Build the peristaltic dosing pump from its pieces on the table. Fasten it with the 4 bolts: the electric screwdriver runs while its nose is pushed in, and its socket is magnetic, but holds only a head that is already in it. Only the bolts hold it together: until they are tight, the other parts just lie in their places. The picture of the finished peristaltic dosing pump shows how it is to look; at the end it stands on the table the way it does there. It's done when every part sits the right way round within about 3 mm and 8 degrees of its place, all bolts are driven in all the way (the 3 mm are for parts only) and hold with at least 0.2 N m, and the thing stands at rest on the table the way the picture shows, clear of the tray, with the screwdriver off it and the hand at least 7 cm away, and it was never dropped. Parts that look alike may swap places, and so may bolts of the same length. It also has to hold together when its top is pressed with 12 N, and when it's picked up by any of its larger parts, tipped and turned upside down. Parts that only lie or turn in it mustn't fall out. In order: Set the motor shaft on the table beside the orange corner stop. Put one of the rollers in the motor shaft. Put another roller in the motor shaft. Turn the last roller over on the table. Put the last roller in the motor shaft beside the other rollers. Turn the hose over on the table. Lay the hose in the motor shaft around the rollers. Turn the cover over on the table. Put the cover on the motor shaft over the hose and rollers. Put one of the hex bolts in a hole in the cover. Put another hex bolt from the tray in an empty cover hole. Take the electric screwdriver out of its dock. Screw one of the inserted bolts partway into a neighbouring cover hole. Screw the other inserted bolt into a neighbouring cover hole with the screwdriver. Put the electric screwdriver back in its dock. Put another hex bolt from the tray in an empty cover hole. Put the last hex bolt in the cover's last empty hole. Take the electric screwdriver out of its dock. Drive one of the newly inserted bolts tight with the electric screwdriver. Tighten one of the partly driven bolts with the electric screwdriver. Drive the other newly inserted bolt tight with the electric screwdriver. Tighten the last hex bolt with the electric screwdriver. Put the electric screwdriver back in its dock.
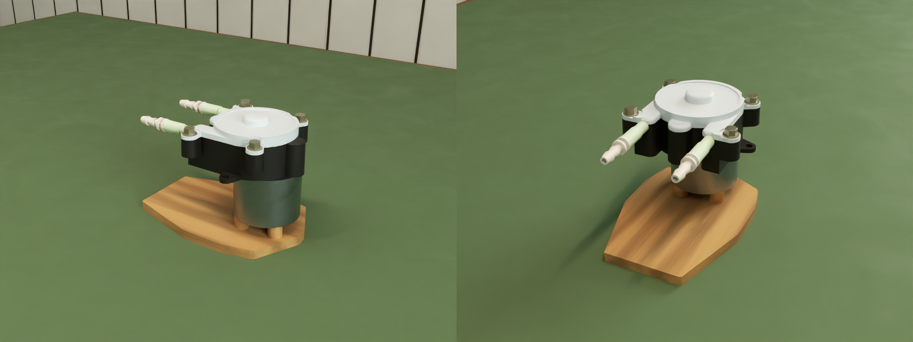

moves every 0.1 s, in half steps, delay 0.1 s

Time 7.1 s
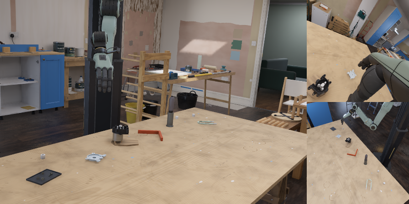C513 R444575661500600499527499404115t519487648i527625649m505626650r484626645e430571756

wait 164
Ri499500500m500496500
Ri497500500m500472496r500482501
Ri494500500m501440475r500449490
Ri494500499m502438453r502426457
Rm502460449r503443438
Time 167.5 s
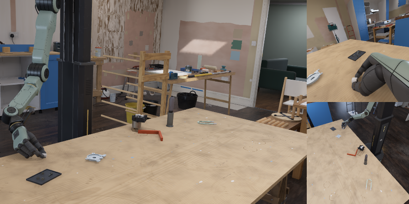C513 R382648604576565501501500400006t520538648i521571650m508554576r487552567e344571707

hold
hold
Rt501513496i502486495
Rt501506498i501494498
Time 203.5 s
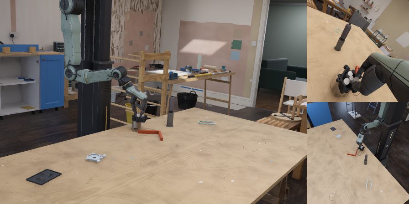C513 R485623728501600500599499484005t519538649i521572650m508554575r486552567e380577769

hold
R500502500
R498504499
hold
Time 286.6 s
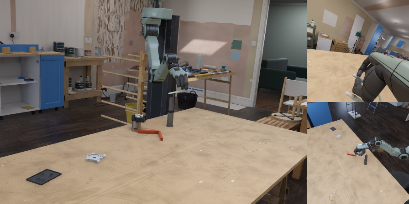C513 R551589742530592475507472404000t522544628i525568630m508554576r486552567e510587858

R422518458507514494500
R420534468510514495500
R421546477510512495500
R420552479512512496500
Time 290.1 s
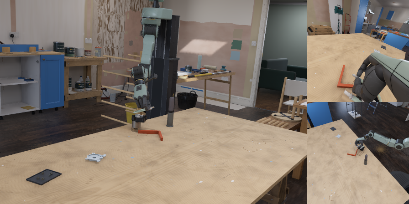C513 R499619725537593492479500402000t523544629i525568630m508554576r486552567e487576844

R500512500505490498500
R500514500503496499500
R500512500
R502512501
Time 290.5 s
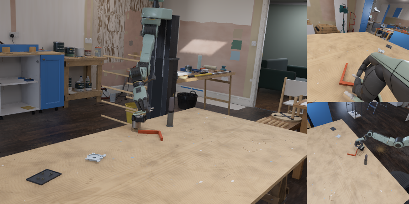C513 R500621725539592498486503401000t523544629i525567631m508554576r486552567e486573842

R502514501
R504514500
R505510498t500506497i500494497
R508508496
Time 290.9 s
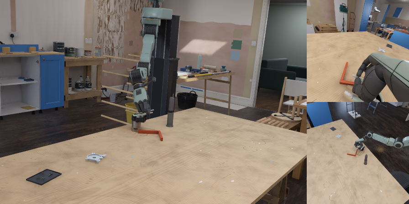C513 R501624724539592497486503401000t523544629i525567631m508554576r486552567e486573842

R510506495i501494497
R511504493
R507506494501500503500
R504506495500500504500
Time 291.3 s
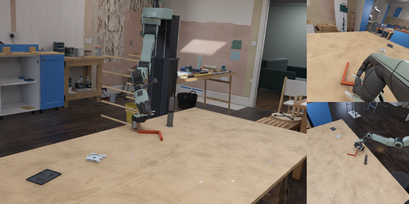C513 R502626723539592498486504401000t522544629i525567631m508554576r486552567e487572840

R503504497500500504500
R504506501500500504500
R505504504500500504500
R503504503500500504500
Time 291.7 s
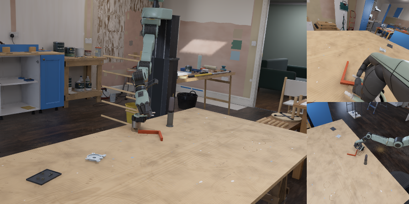C513 R503627723535593498486504401000t522544629i525567631m508554576r486552567e488571840

R503504499500500504500
R501504496500498504500
R501504496500498504500
R501506496500500504500
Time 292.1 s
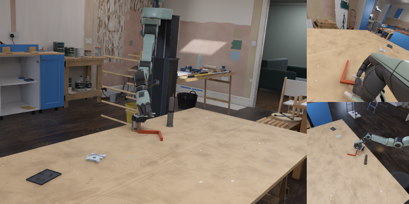C513 R503628723532595499486504401000t522544629i525567631m508554576r486552567e489571840

R503506499500500504500
R504506501500500504500
R503506503502500505500
R503506503502500505500
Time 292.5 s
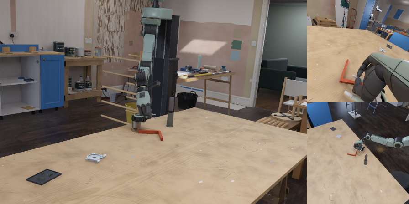C513 R503629723529596499486504401000t522544629i525567631m508554576r486552567e489570839

R502504501500500504500
R500504500500500504500
R500504500500500504500
R500506500500500504500
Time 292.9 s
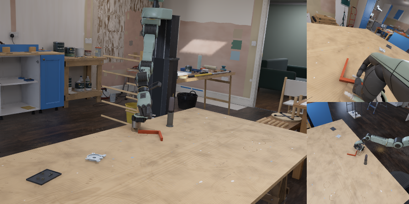C513 R503630723526597500486504401000t522544629i525567631m508554576r486552567e490570839

R500506500500500504500
R500504500500500504500
hold
hold
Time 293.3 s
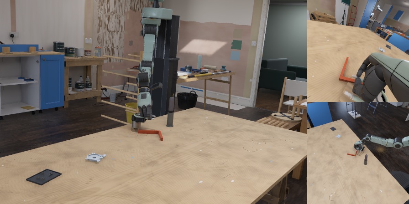C513 R503632723523597500485504401000t522544628i525567631m508554576r486552567e491570839

hold
hold
hold
hold
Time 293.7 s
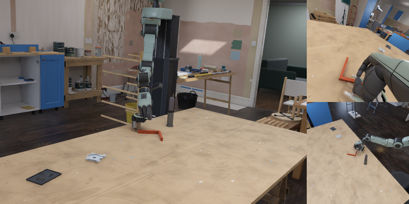C513 R503632723523597500485504401000t522544628i525567631m508554576r486552567e491570839

hold
hold
hold
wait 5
R497490501501500498500
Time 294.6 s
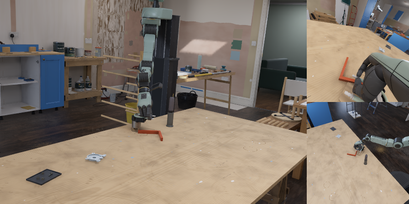C513 R503632723523597500485504401000t522544628i525567631m508554576r486552567e491570839

R497474501498500495500
R495468502497500486500
R490474503496500477500
R488476504494502470500
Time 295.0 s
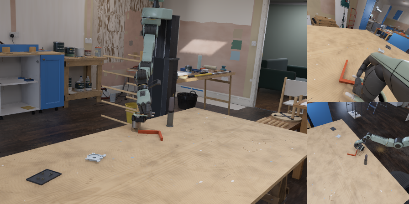C513 R502626724530595499485503401000t522544628i525567631m508554576r486552567e490571840

R487476506494502466500
R487478506493502467500t502506497
R490480505492502469500
R493484502494500476500
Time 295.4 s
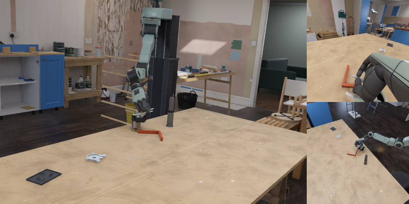C513 R500621724551586493484501401000t522544628i525567631m508554576r486552567e484574843

R495488502496500482500
hold
R497498501500500496500
hold
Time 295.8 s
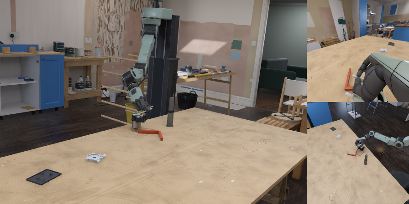C513 R500619725560579491485501401000t522544628i525567631m508554576r486552567e481575844

hold
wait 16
R500500500499502502500
R502500501502506507500
R504502501501508513500
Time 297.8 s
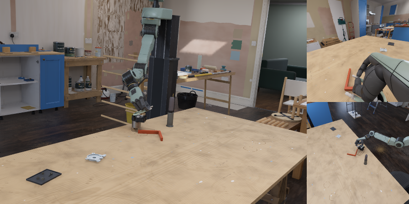C513 R500619725560580490483501401000t522544628i525567631m508554576r486552567e480575845

R502506501500506513500
R500510500501504509500
R500514500
R502516501
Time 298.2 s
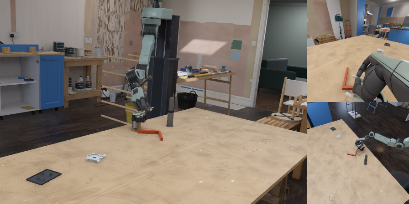C513 R500621725553584489479500402000t522544628i525567631m508554576r486552567e483577846

R504514500
R506512500
R507510498
R506508496
